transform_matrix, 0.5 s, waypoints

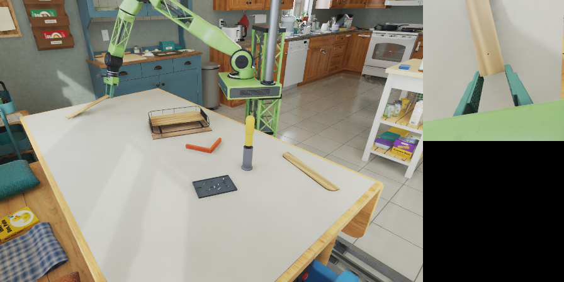R 923 -113 67, 25 19 -95, 63 -78 1, 44. Base. Camera 453 1615 600, -11 -88 -47, -99 13 -1
matrix: 0.735 0.631 0.249 0.923 0.600 -0.776 0.194 -0.113 0.316 0.007 -0.949 0.067; gripper: 0.044
base: 0.000 0.000 0.000

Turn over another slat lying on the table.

matrix: 0.773 0.631 0.059 0.916 0.630 -0.776 0.037 -0.117 0.069 0.008 -0.998 0.027; gripper: 0.034
